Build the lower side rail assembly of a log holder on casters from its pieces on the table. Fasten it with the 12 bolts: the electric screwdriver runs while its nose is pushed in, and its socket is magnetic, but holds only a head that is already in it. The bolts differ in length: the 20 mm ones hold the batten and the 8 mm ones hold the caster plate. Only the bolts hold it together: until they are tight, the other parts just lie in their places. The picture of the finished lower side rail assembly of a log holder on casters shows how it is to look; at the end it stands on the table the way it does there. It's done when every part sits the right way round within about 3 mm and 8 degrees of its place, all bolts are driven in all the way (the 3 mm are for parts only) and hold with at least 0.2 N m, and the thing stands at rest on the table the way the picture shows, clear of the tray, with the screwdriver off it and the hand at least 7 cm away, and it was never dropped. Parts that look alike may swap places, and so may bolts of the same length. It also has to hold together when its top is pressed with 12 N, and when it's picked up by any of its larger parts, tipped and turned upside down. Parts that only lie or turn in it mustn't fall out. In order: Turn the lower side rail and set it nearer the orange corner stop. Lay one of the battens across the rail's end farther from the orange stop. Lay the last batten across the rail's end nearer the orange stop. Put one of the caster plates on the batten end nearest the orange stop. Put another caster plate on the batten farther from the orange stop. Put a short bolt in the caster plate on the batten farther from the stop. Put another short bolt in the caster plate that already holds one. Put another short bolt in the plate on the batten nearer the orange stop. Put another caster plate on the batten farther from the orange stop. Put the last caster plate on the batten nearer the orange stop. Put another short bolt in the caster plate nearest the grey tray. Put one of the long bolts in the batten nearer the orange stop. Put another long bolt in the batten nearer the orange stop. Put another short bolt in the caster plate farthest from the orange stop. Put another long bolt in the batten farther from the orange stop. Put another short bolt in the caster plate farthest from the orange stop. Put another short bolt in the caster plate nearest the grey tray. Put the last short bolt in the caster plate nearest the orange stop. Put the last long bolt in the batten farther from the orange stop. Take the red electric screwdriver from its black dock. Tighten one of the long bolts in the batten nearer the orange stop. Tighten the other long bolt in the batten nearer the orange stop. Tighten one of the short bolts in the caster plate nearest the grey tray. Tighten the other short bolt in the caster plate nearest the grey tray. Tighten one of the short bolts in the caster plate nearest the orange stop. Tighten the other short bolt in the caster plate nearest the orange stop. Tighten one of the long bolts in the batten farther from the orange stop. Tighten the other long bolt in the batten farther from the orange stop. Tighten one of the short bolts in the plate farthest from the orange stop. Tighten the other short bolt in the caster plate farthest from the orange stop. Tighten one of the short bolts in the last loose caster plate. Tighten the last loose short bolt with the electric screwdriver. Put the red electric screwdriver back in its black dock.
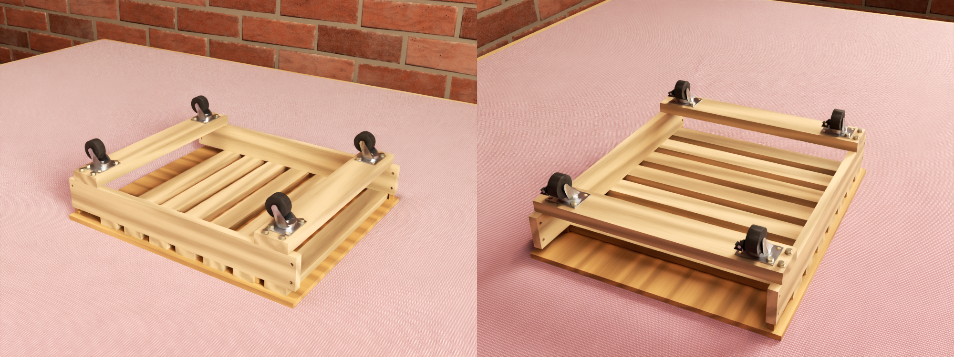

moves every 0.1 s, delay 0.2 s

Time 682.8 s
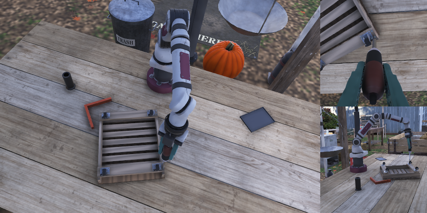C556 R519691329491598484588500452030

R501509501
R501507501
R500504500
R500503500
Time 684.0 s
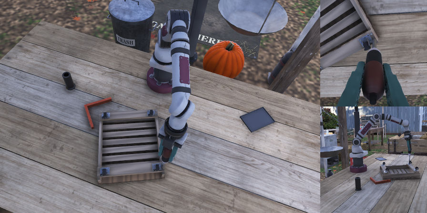C556 R519697330491598484588500452029

R500505501
hold
hold
hold
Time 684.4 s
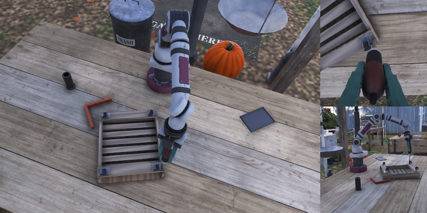C556 R519697330491598483588500452030

hold
hold
hold
hold
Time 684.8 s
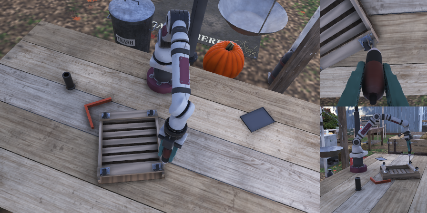C556 R519697330491598483588500452030

hold
R500505501
hold
hold
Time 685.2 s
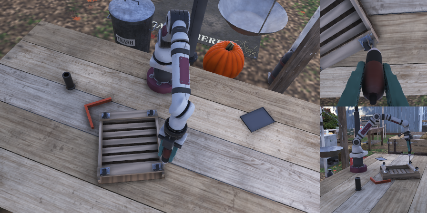C556 R519697330491598483588500452030

hold
hold
hold
hold
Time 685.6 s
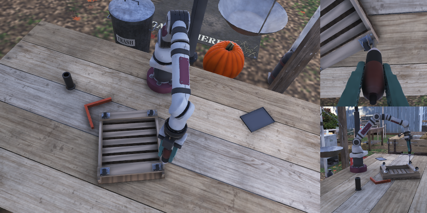C556 R519698330491598483588500452030

R500505502
hold
hold
R500504501
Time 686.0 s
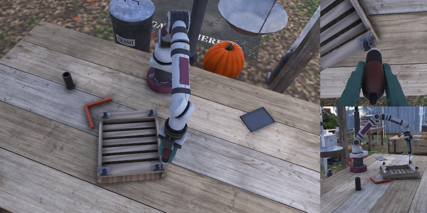C556 R519698330491598483588500452030

hold
hold
hold
R500505501
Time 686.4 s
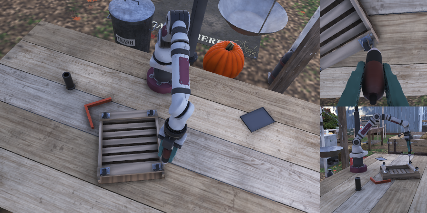C556 R519698330491598483588500452030

hold
hold
hold
R500504502
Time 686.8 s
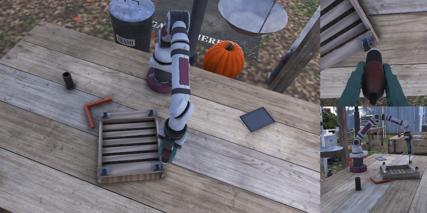C556 R519698330491598484588500452030

hold
hold
R500505502
hold
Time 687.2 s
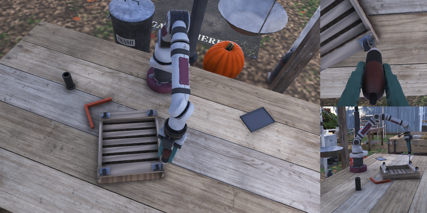C556 R519698330491598483588500452030

hold
hold
R500505501
hold
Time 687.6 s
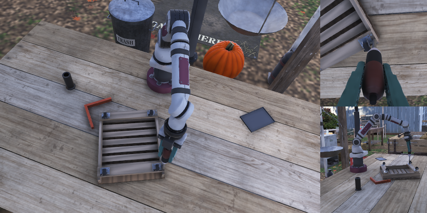C556 R519698330491598483588499452030

hold
hold
hold
hold
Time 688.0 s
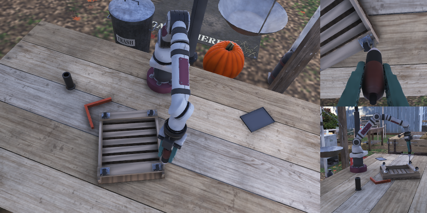C556 R519699330491598483588500452030

R500505501
hold
hold
hold
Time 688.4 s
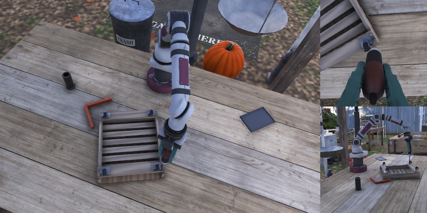C556 R519699330491598483588500452030

R500505502
hold
hold
hold
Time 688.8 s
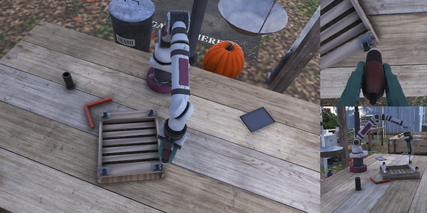C556 R519699330492598483588499453030

hold
hold
hold
hold
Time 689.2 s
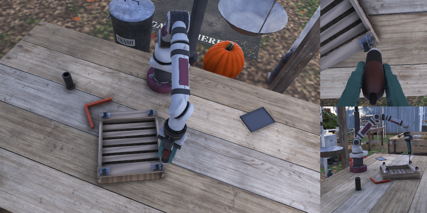C556 R519699330491598483588499452030

hold
hold
hold
hold
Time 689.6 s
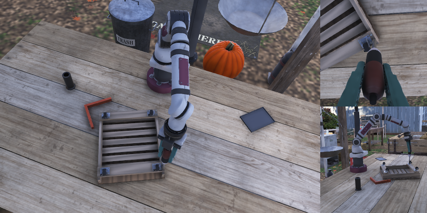C556 R519699330491598483588499452030

hold
hold
hold
hold
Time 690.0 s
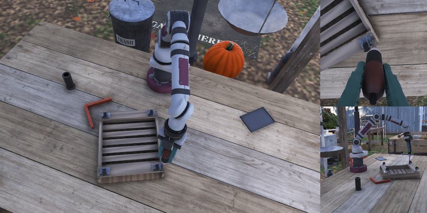C556 R519699330491598483588499452030

hold
hold
hold
hold
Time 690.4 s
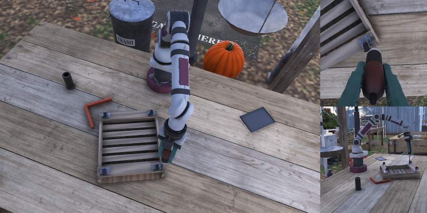C556 R519699330491598483588499452030

hold
hold
hold
hold
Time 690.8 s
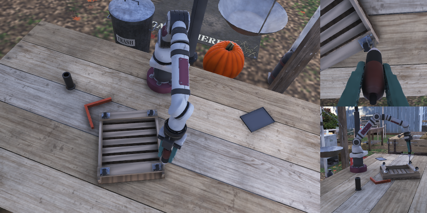C556 R519699330491598483588499452030

hold
hold
hold
hold
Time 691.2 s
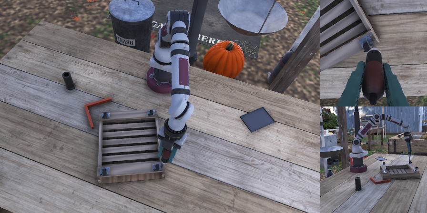C556 R519699330491598483588499452030

hold
hold
hold
hold
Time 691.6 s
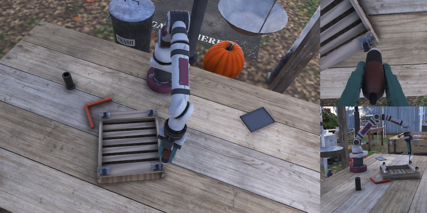C556 R519699330491598483588499452030

R500504501
R500503501
R500502501
R500498501
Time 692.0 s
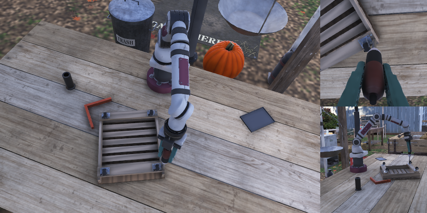C556 R519699330491598483588500452030

R500493501
R498486501
R497480500
R496480499
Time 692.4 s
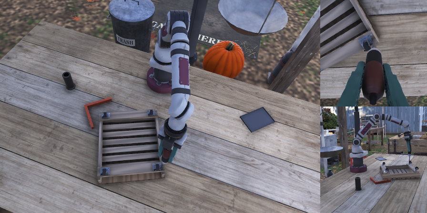C556 R519698330492598484588500452030

R496483499
R496489499
R496494499
hold
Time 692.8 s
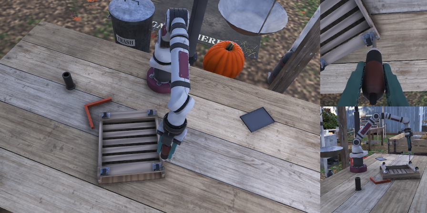C556 R518689330491598485588500452030

hold
hold
hold
hold
hold
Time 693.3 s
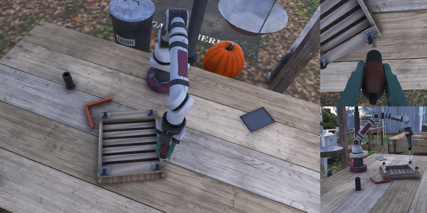C556 R517688330491598484588500452030

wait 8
R500502500
R501508501
R501512501
R500512500
R500510500
R500508500
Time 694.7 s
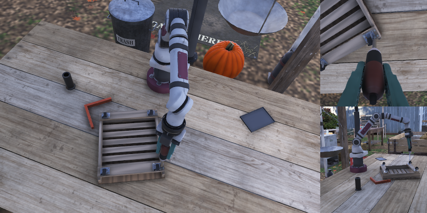C556 R517691330491598484588500452030

R500506500
R500504500
R500503501
R500503500
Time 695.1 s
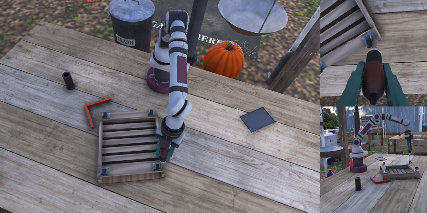C556 R517695330491598484588500452030

R499504500
R499505500
R500506501
R500507501
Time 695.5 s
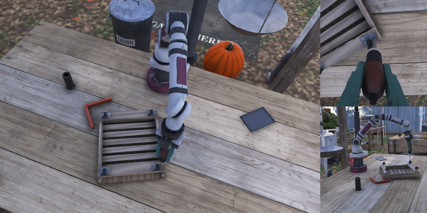C556 R517697330491598484588500452030

R500506501
hold
hold
R499504501
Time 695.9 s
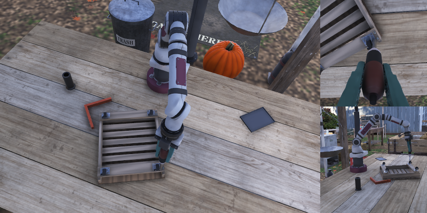C556 R516698330492598484588500452030

hold
R500504501
hold
hold
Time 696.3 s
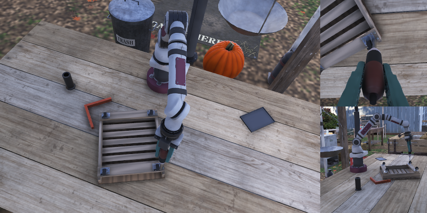C556 R516698330492598484588499452030

hold
hold
R500505501
hold
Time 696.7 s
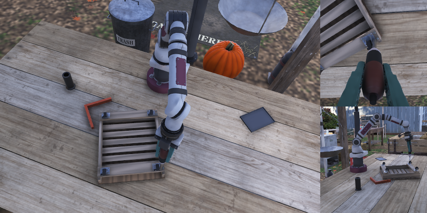C556 R516698330492598484588500452030

hold
hold
hold
R500505501
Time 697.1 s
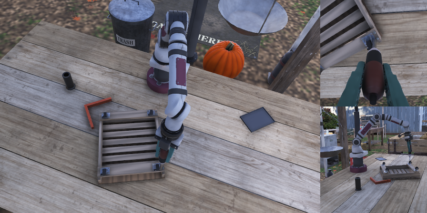C556 R517698330492598484588500452030

hold
hold
hold
hold
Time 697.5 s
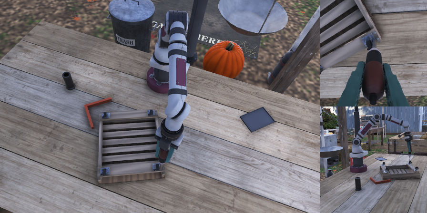C556 R517699330491598484588500452030

hold
R500505500
hold
R500505501
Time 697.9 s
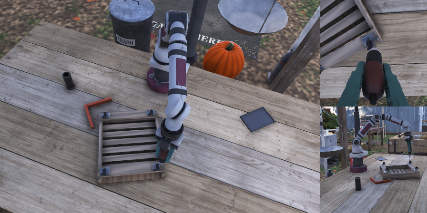C556 R517699330491598484588500452030

hold
hold
hold
hold
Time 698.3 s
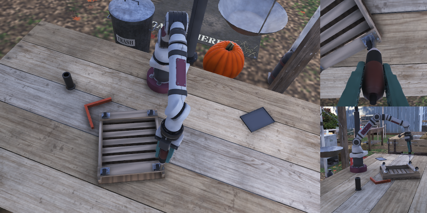C556 R517699330491598484588500452030

hold
hold
hold
hold
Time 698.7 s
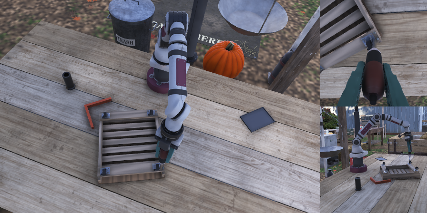C556 R517699330491598484588500452030

hold
hold
hold
hold
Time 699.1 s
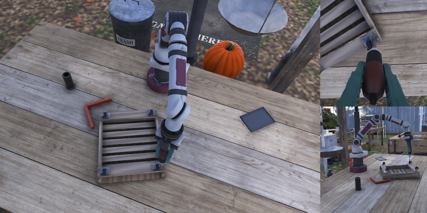C556 R517699330491598484588500452030

hold
hold
R500503501
R500502501
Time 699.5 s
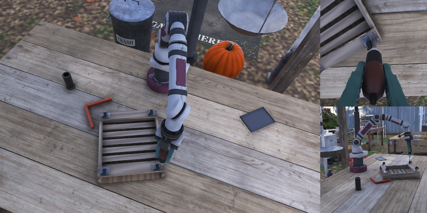C556 R517699330491598484588500452030

R500499501
R500496500
R500492500
R500486500
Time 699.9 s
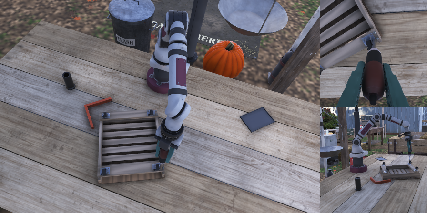C556 R517698330491598484588500452030

R500482500
R500483500
R500486500
R500489500
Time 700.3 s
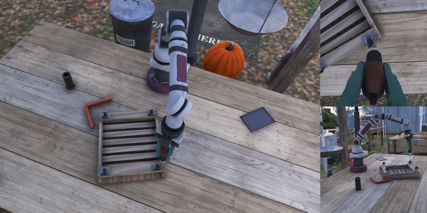C556 R517693330491598484588500452030

R499493500500501500500
R496496502500503500500
R491499505500505500500
R489500507500507500500
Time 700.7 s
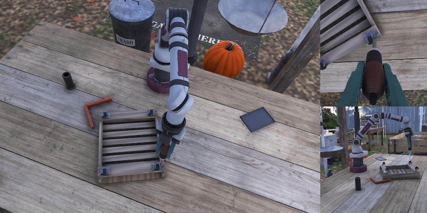C556 R516688330491598485587500451030

R489500508500509500500
R490499507500508500500
R492499505500506501500
R494499503500504501500
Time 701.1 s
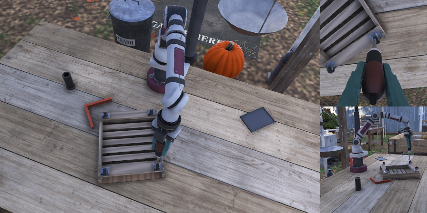C556 R512688332490598485582500443030

R497500502
hold
hold
hold
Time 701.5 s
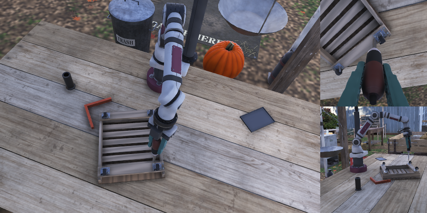C556 R509688334488598486578500438030

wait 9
R500500500
R501504500
R502509500
R501512501
R500512501
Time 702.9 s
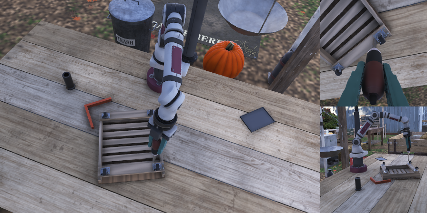C556 R509689334488598486578500438030

R500510501
R500507500
R500504500
R500503500
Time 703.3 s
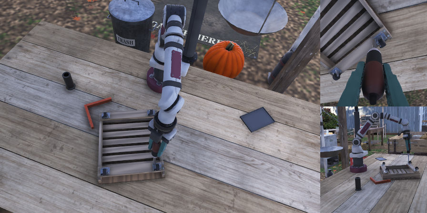C556 R510695334488598486578500438030

R500503500
R500503500
R500504501
R500505502
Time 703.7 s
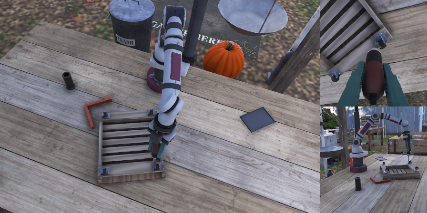C556 R510696334488598486578500438030

R500506502
R500507502
R500506501
hold
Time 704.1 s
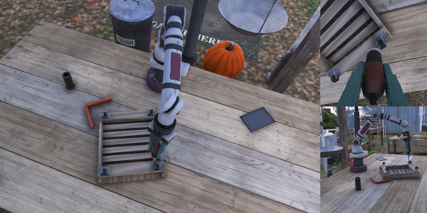C556 R510697334488598485578500438030

hold
R500505501
hold
hold
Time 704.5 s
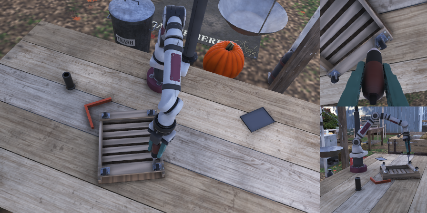C556 R510698334488598485578500438030

hold
hold
hold
hold
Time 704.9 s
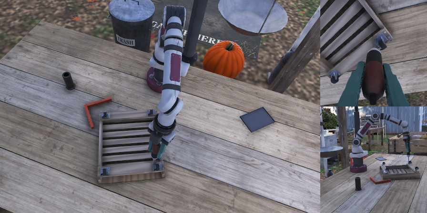C556 R510698334488598485578500438030

hold
R500505500
hold
hold
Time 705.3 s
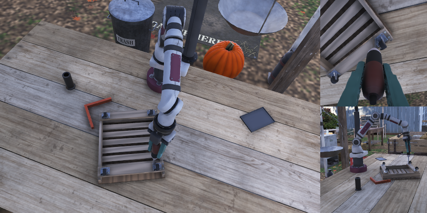C556 R510698334488598485578500438030

R500504501
hold
hold
hold
